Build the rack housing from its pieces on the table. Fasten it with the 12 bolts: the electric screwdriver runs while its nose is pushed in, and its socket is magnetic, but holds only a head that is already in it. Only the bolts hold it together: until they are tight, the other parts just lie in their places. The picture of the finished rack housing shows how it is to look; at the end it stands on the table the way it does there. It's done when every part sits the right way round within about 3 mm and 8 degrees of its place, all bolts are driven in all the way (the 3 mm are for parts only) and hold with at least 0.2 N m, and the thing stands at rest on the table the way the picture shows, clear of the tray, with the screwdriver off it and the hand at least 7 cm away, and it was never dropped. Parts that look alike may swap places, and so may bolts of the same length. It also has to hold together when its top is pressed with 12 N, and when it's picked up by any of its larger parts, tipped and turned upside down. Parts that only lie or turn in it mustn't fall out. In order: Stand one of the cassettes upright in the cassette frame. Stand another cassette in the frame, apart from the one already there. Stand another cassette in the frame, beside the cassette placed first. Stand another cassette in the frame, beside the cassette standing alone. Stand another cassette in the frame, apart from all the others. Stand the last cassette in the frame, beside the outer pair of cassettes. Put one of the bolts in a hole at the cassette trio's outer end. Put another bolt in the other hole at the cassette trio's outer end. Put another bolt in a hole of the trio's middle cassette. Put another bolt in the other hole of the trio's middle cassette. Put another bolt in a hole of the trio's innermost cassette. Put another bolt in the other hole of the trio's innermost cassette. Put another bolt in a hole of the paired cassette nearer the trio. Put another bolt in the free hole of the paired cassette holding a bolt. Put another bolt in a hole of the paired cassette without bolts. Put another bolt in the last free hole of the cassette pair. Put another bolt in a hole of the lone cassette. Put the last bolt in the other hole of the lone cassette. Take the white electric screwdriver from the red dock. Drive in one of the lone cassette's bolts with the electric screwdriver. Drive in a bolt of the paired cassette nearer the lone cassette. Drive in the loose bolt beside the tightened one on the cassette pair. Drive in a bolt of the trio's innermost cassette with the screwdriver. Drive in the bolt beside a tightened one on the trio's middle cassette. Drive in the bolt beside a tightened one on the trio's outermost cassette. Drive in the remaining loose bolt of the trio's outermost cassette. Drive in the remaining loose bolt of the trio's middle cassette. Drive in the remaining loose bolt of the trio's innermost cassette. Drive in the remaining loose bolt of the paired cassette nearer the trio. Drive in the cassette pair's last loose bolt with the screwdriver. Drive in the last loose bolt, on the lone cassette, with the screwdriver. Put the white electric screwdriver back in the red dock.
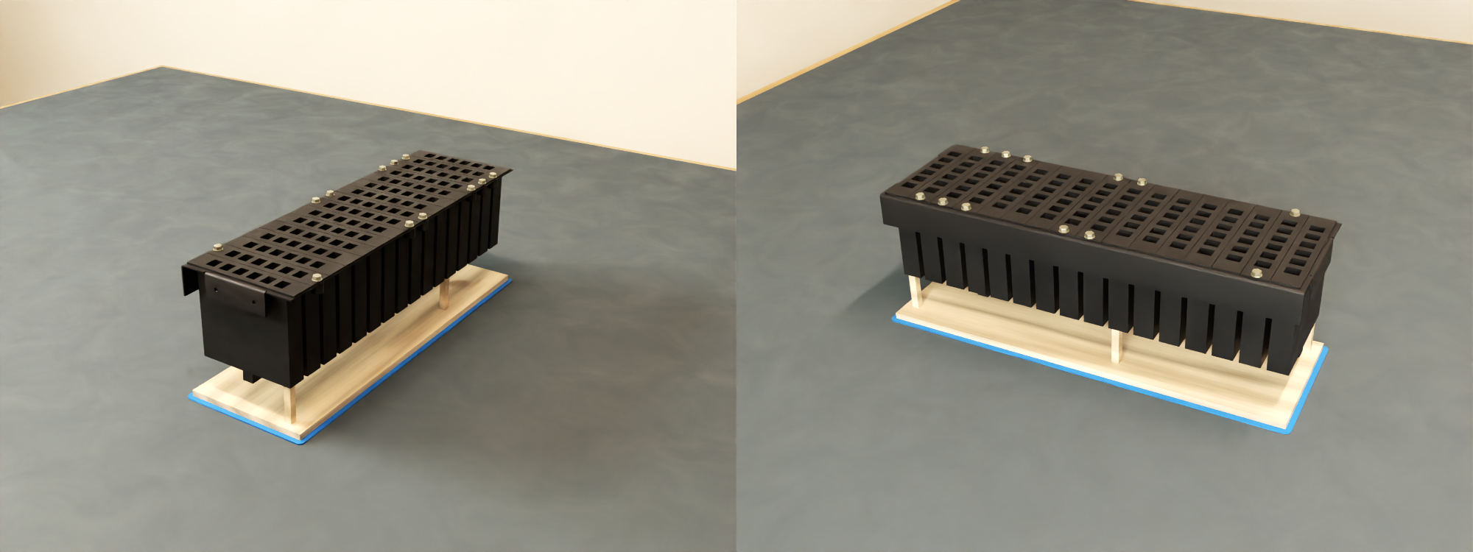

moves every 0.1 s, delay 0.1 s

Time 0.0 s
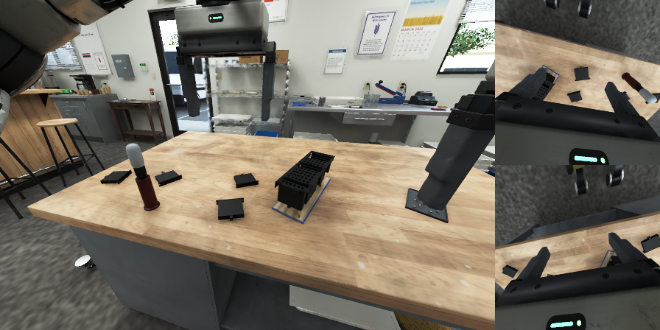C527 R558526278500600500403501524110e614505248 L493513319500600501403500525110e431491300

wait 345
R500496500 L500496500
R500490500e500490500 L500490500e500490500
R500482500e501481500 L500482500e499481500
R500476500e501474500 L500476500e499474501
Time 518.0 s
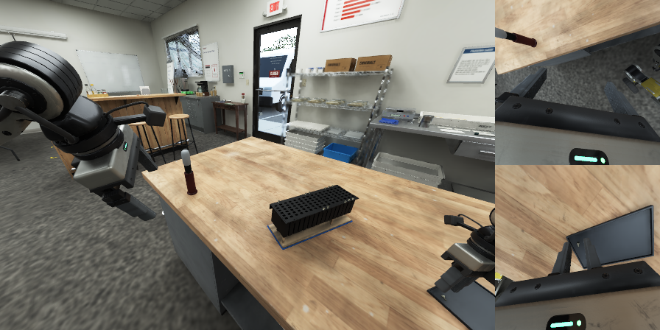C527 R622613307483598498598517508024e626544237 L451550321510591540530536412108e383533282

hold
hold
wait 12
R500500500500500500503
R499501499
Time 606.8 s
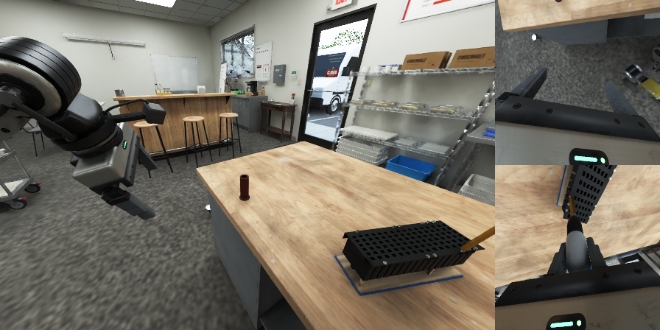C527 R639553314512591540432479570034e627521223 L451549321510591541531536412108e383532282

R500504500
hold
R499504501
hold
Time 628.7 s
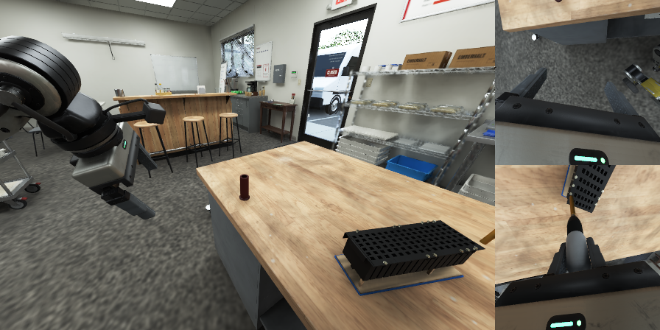C527 R651549320508595530431484571034e623515237 L451549321510591541531536412108e383532282

hold
hold
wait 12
R499499499500500499500
R496498499500500497500e500496495
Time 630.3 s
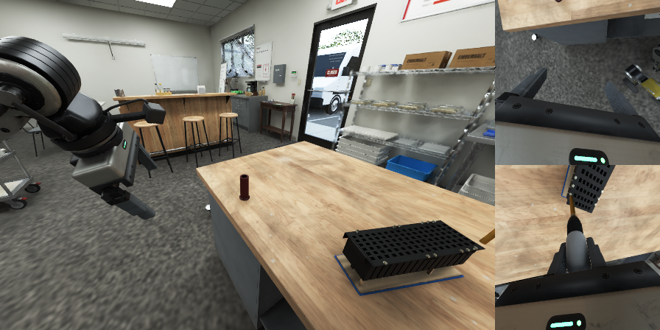C527 R651549320508595530432483571034e623515237 L451549321510591541531536412108e383532282

R493497499500500496500
R492497500500500495500
R493498500500500496500
R495500499
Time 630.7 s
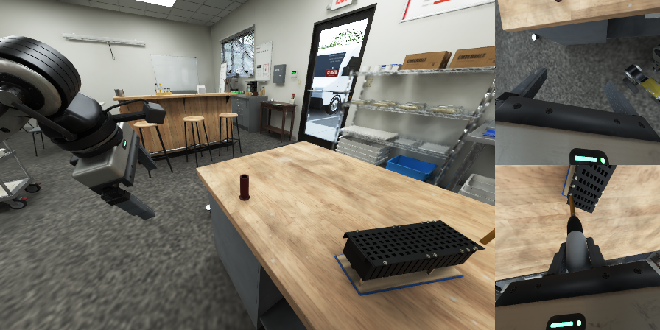C527 R649549319513594530431487571034e623514235 L451549321510591541531536412108e383532282

R498503499500500499500
R499505499
R499505500
R499504500
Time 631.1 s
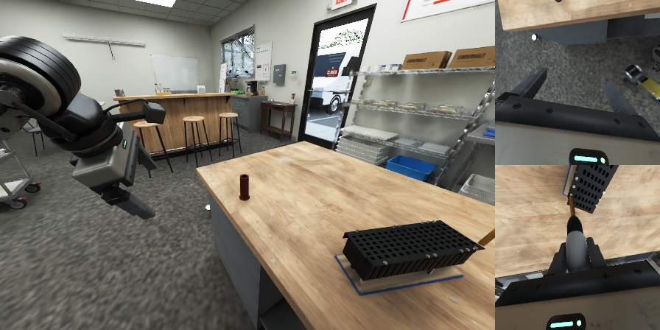C527 R648550319515594530430489571034e623514234 L451549321510591541531536412108e383532282

R499504500
R499503499
R499502500
R499501500
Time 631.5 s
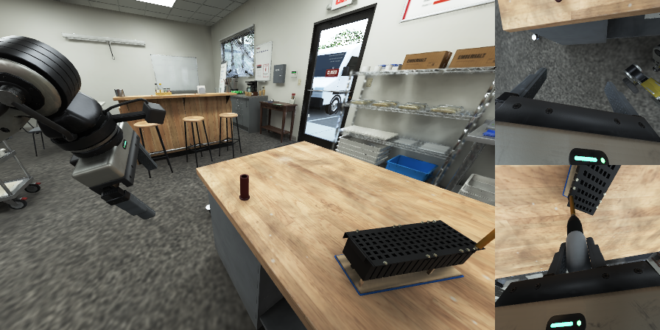C527 R647552319515594530430489571034e624515234 L451549321510591541531536412108e383532282

R499501500
R499502500
R499503500
hold
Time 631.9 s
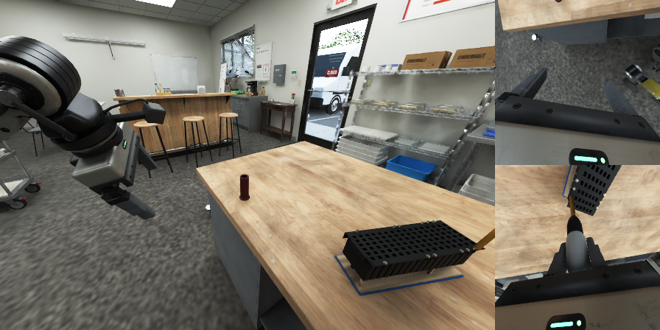C527 R647553319515594530430489571034e624516233 L451549321510591541531536412108e383532282

R499504500
hold
R499504501
hold
hold
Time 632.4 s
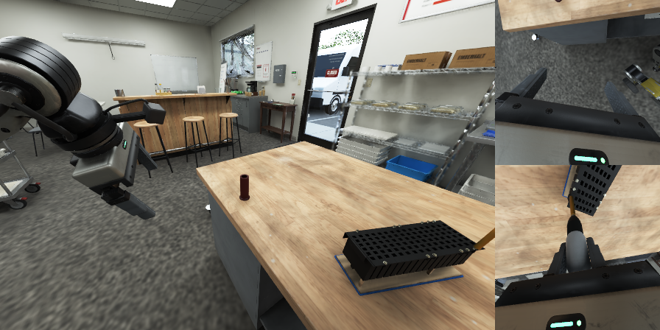C527 R647553320516594530430489571034e624516233 L451549321510591541531536412108e383532282

hold
R499504500
hold
R499504500
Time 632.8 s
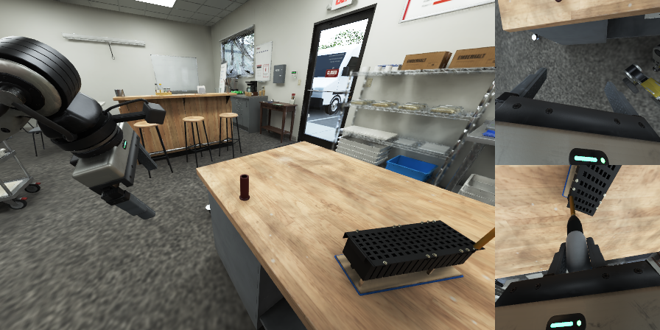C527 R647553320516594530430489571034e624516233 L451549321510591541531536412108e383532282

R497504500500500500500
R495503500499500498500
R493504500499500496500
R490504500498500494500
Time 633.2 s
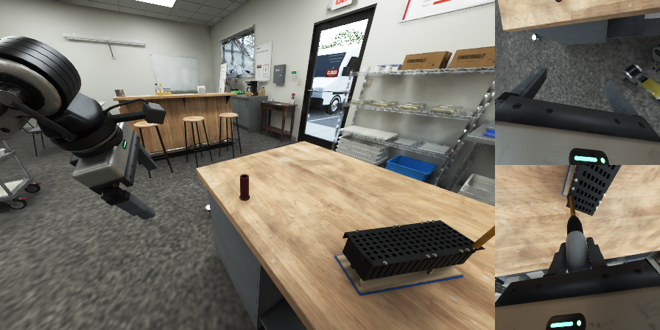C527 R646553320519593531430491571034e624516233 L451549321510591541531536412108e383532282

R490505500498500493500
R490506500498500494500
R493506499499500496500
R495507499499500497500
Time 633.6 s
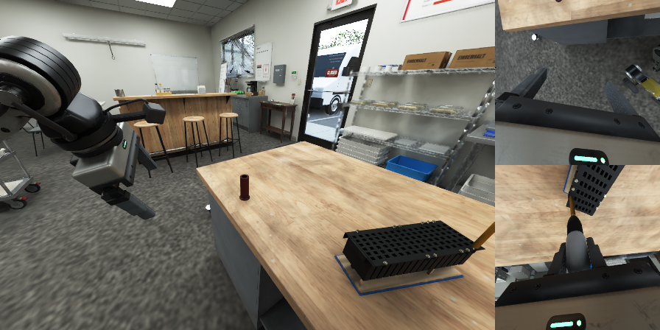C527 R642553320529591530430498571034e624515232 L451549321510591541531536412108e383532282

R498508499
R500509499
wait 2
R501509499
R500510499
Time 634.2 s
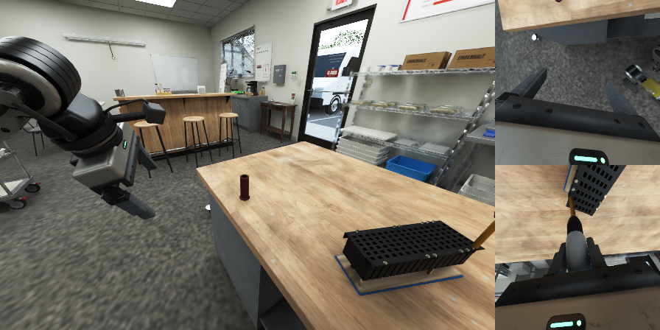C527 R641553320531590531430500571034e624515232 L451549321510591541531536412108e383532282

hold
R501510499
hold
hold
hold
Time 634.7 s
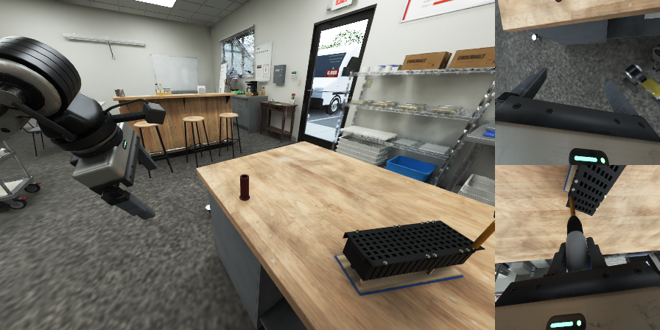C527 R641553320531590531430500571034e624515232 L451549321510591541531536412108e383532282

R501511499
hold
hold
hold
R501512500
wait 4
R502512499
hold
hold
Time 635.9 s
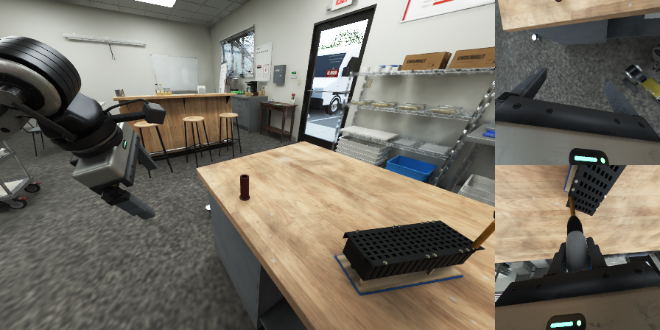C527 R641553320531590531430500571034e624515232 L451549321510591541531536412108e383532282

hold
R501513499
hold
hold
R502513499
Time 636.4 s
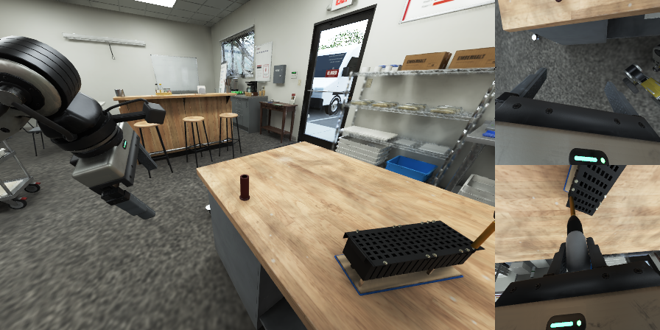C527 R641553320532590531430500571034e624515232 L451549321510591541531536412108e383532283

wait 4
R501512499
R501511499
R501508499
R501505499
R501501499
R501496499
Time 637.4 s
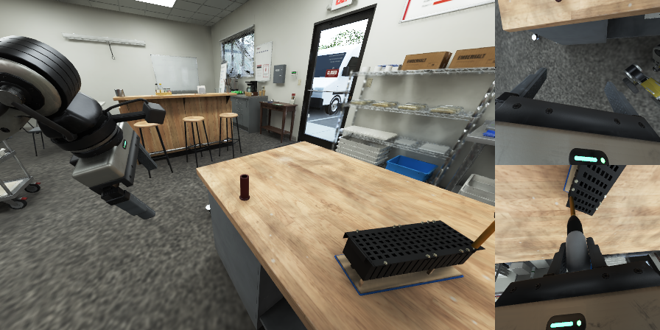C527 R641553320531590531430500571034e624515232 L451549321510591541531536412108e383532282

R501494499
R501491499
R500489500
R499490500e498493501
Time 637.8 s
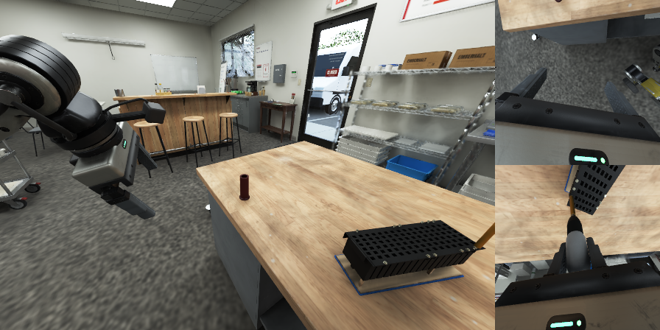C527 R641550320530591529430500571034e623514232 L451549321510591541531536412108e383532282

R499493500
R500495500
hold
hold
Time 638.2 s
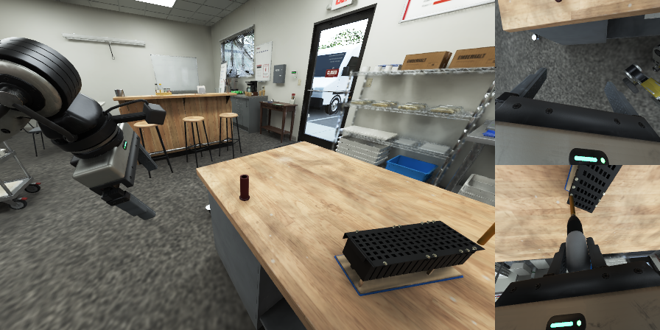C527 R641548320530591529430500571034e623512233 L451550321510591541531536412108e383532282

hold
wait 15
R501499501499500501500
R503500503498500502500
R504500505497500503500
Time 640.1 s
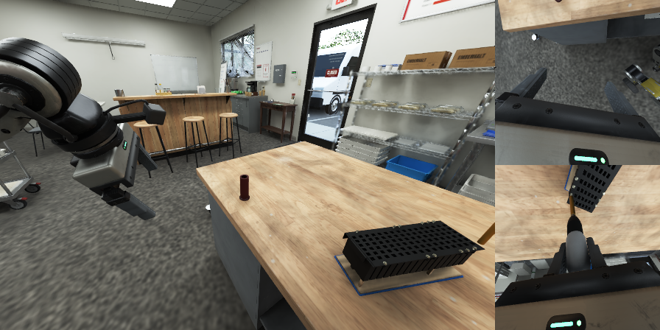C527 R641548320530591529430500571034e623512233 L451550321510591541531536412108e383532282

R505500506497500503500
R504501504498500503500
R502503501
R500504499
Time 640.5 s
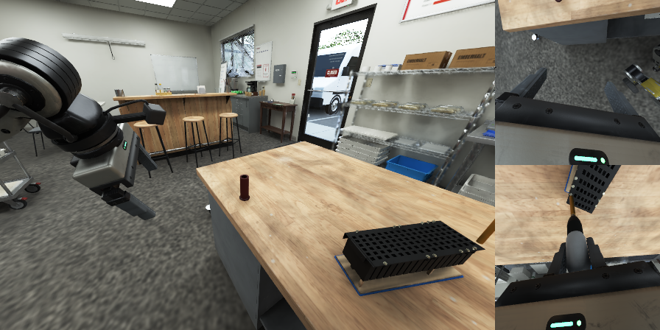C527 R643549322525593525430500571034e621512237 L451550321510591541531536412108e383532282

R500505499
R499505500
R499505500
R499504500
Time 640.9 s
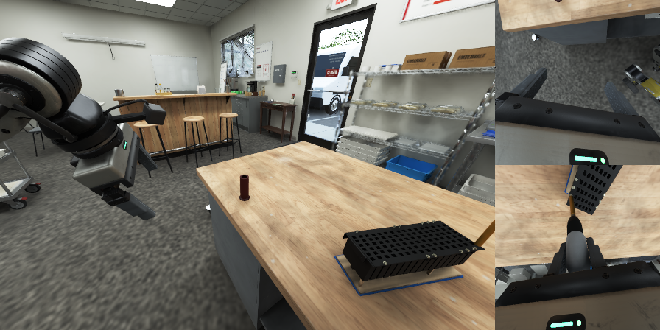C527 R643551322525593525430500571034e622512237 L451550321510591541531536412108e383532282

R500503500
R500502500
R499502499
R499502499
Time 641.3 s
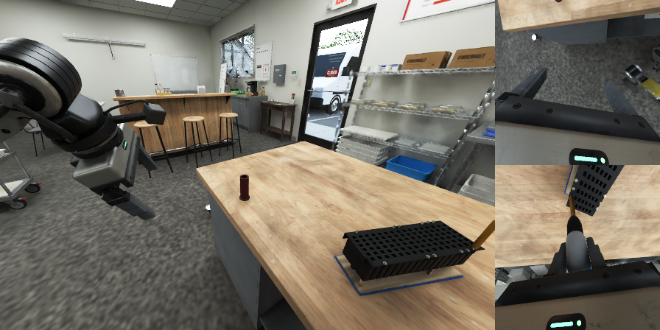C527 R643553322525593525430500571034e622513237 L451550321510591541531536412108e383532282

hold
R500503500
R500504500
hold
hold
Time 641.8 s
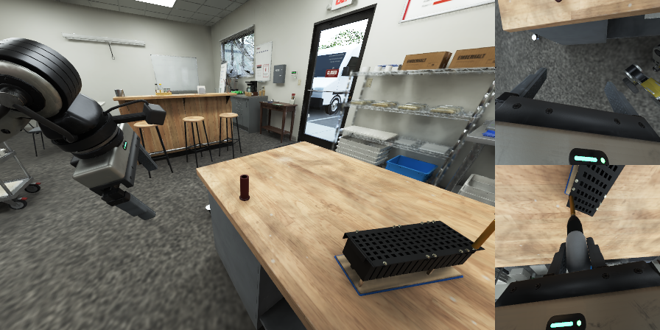C527 R643553322525593525430500571034e622513237 L451550321510591541531536412108e383532282

R500504500
hold
hold
R500504500
R500505500
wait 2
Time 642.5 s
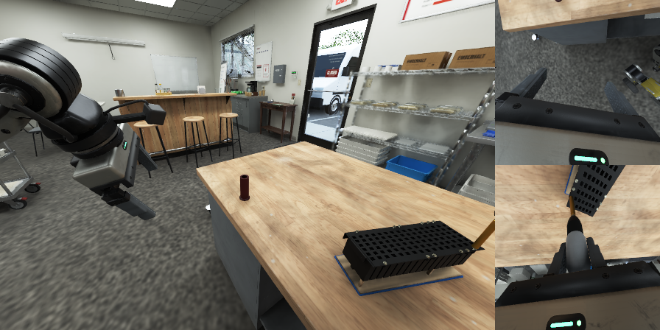C527 R643553322526593526430500571034e622513237 L451550321510591541531536412108e383532282

R499504499500500500500
R498504499501500499500
R497504498502500499500
R497504497502500499500
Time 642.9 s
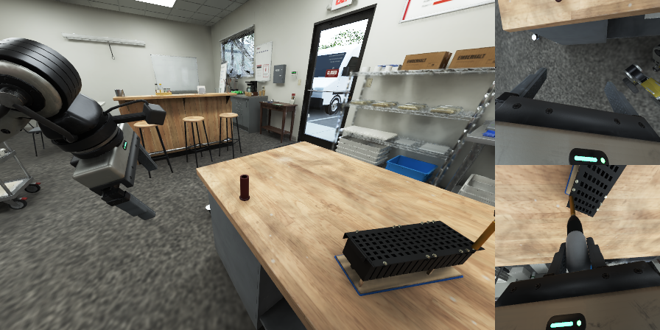C527 R642553321527593526429501571034e623514236 L451550321510591541531536412108e383532282

R496505497502500498500
R497505498502500498500
R498506498
R499506499501500500500
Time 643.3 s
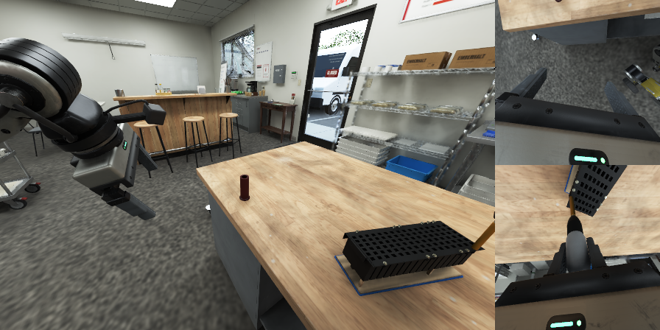C527 R641554320530591529429501571034e624515233 L451550321510591541531536412108e383532282

R500507500
R501507500
R501508500
hold
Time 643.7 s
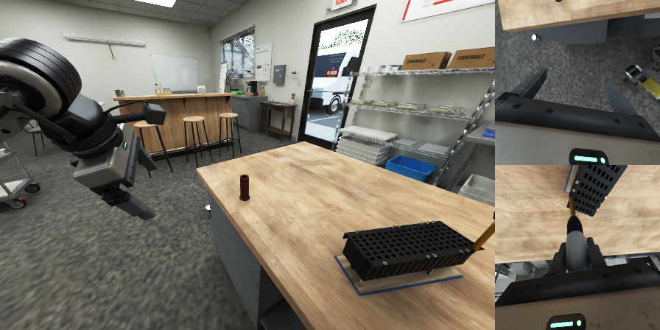C527 R641554320531590530429501571034e624515232 L451550321510591541531536412108e383532282

hold
hold
hold
hold
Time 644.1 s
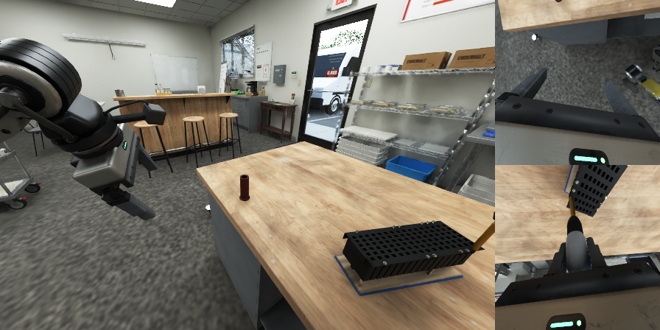C527 R640554320531590530429501571034e624515232 L451550321510591541531536412108e383532282

hold
hold
hold
R501507500
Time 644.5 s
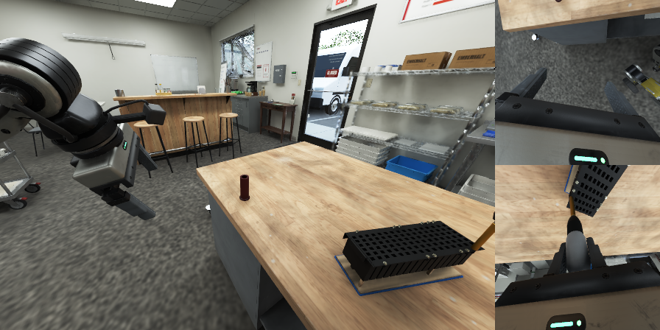C527 R641554320531590530429501571034e624515232 L451550321510591541531536412108e383532282

hold
hold
R501507500
hold
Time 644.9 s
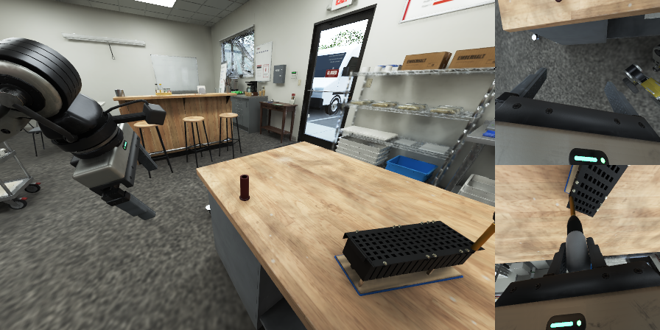C527 R641554320531590530429501571034e624515232 L451550321510591541531536412108e383532282

hold
hold
hold
hold
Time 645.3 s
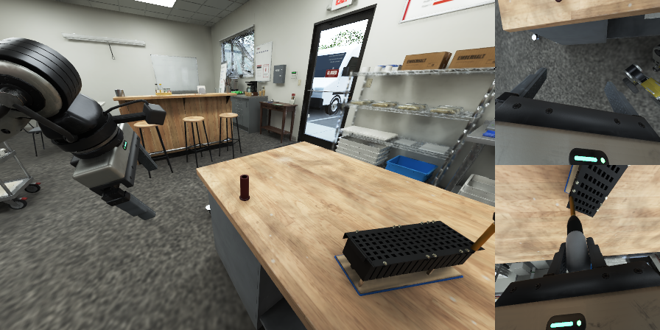C527 R641555320531590530429501571034e624515232 L451550321510591541531536412108e383532282

hold
hold
hold
R501507500
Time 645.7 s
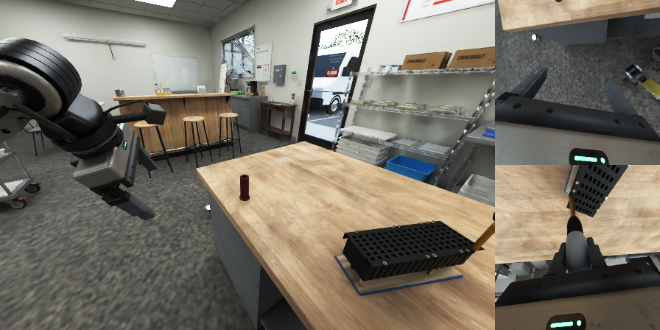C527 R641555320531590530429501571034e624515232 L451550321510591541531536412108e383532282

hold
hold
hold
hold
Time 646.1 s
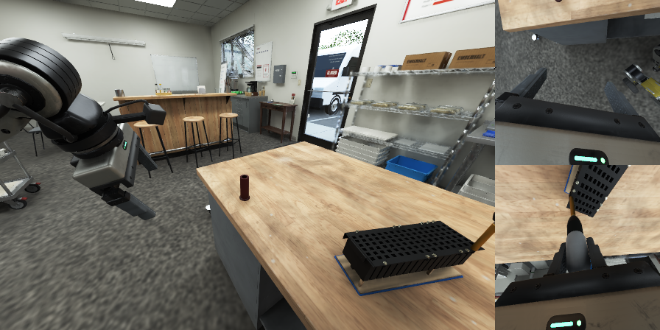C527 R641555320531590530429501571034e624515232 L451550321510591541531536412108e383532282

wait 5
R501505500
R501503501
R501499501
R500495501
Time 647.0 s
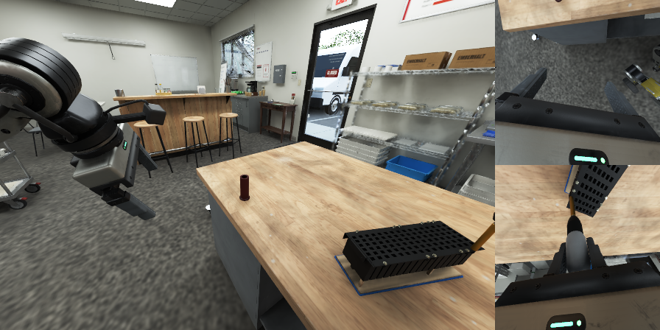C527 R641554320531590530429501571034e624515232 L451550321510591541531536412108e383532282

R500492502
R499487505
R498483511
R497487517
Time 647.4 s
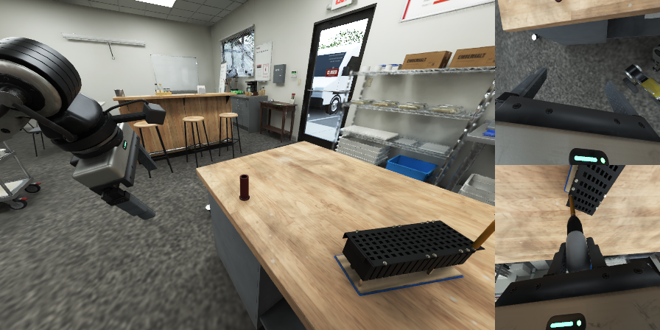C527 R640551321530591529429500571034e623514234 L451549321510591541531536412108e383532282

R497492523e488489524
R496494528
R495496530
R495499529
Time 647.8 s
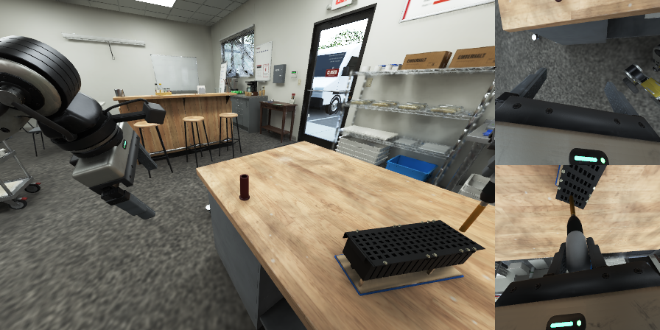C527 R639547330530591529430500571034e618509243 L451549321510591541531536412108e383532282

R496501524
R497501518
R499500510
R500499505
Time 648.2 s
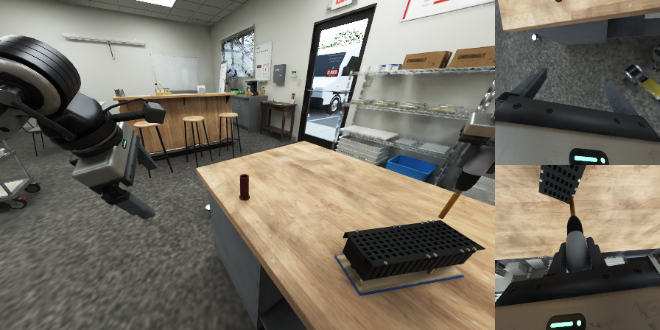C527 R637547341530591529429500571034e613509253 L451549321510591541531536412108e383532282

hold
hold
hold
hold
hold
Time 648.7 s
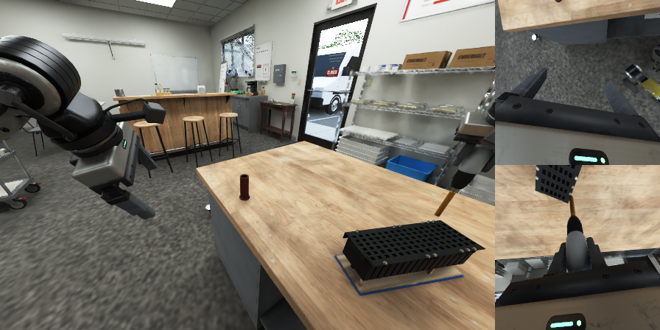C527 R637547342530591530429500571034e612509255 L451549321510591541531536412108e383532282

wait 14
R500501500499500501500
R501504501
R501505501499500501500
R501505500
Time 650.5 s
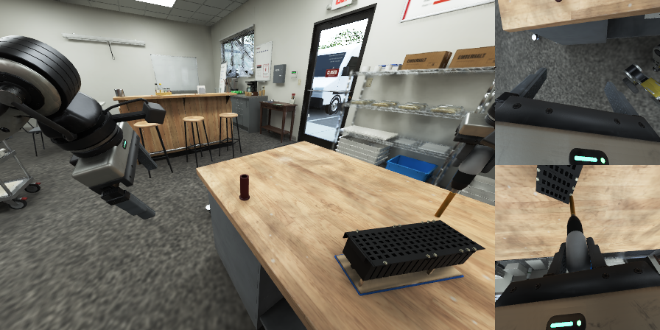C527 R638548342529591529429500571034e612510256 L451549321510591541531536412108e383532282

R500504500
R500504500
R500503499
R500503499
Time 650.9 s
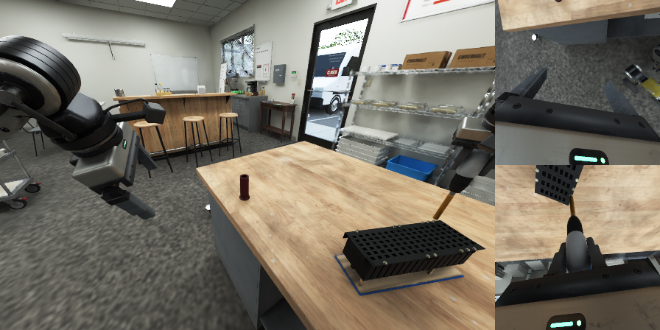C527 R638551342529591528429500571034e612511256 L451549321510591541531536412108e383532282

R500502499
R499503500
R499502500
R500502500
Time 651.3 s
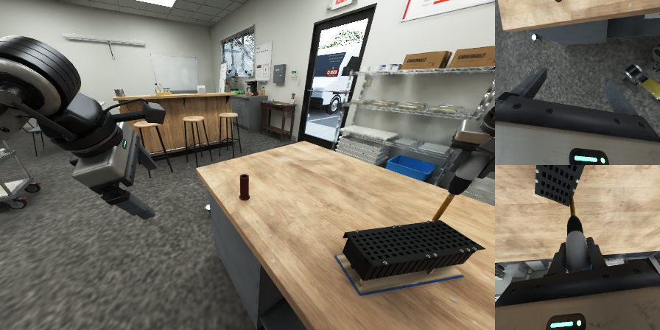C527 R638552342529591528430500571034e613511256 L451549321510591541531536412108e383532282

R500503500
R500504500
hold
R500504499
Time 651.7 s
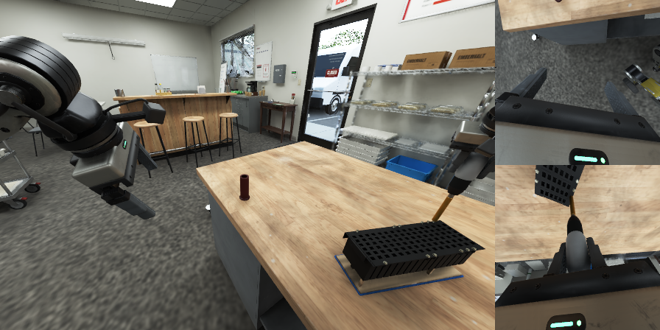C527 R638552342529591528429500571034e613511256 L451549321510591541531536412108e383532282

hold
hold
hold
hold
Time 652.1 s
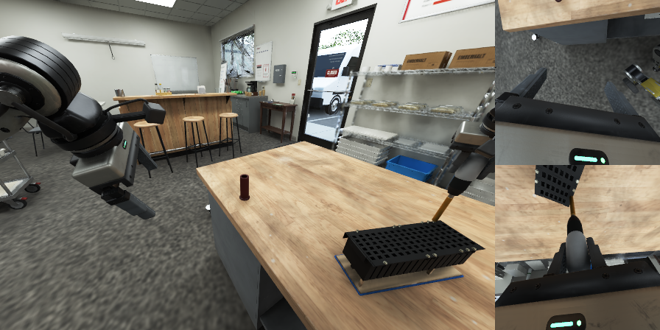C527 R638552342529591529429500571034e613511255 L451549321510591541531536412108e383532282

hold
R500504500
hold
R500505500
R499505499
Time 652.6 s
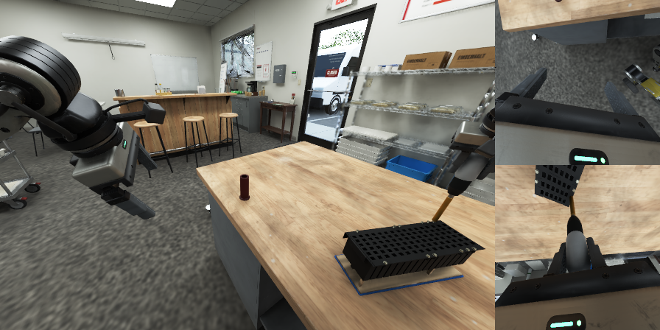C527 R638552342529591529429500571034e613512255 L451549321510591541531536412108e383532282

R499505499500500500500
R499505499
R499505499500501500500
R499506499
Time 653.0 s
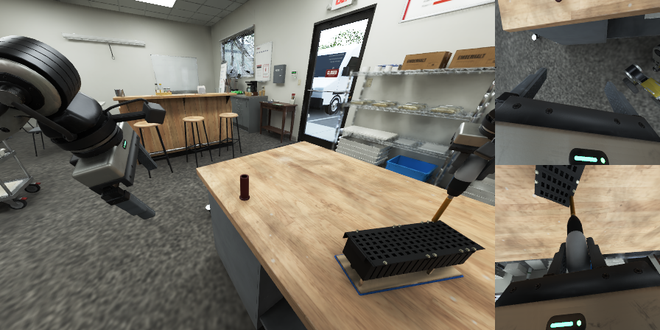C527 R638553342530591529430500571034e614512254 L451549321510591541531536412108e383532282

hold
R500506500
R500507500
hold
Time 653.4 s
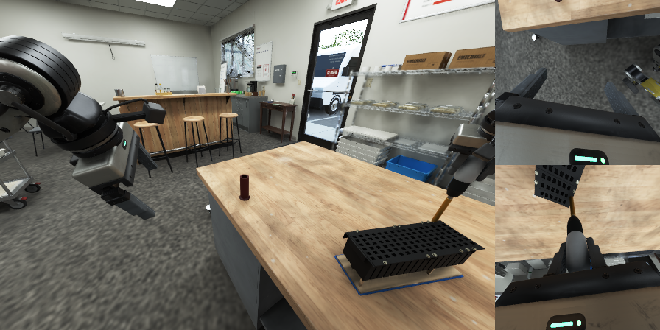C527 R637553342531590529430501571034e614512254 L451549321510591541531536412108e383532282

R500507499
hold
R501507500
hold
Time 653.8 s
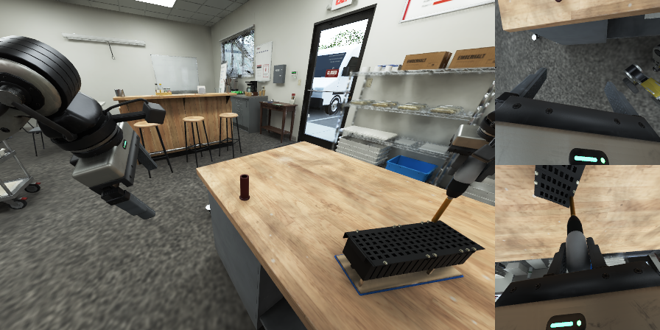C527 R637554342531590530430500571034e614512254 L451549321510591541531536412108e383532282

R500507500
hold
hold
hold
